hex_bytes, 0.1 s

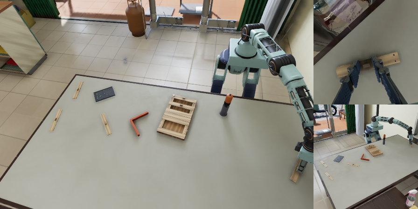R 670 997 311, 21 96 -18, -66 0 -75, 34. Base. Camera 1025, -6 80 60, 100 8 0

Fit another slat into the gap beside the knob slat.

800800800800800800ED6800800800
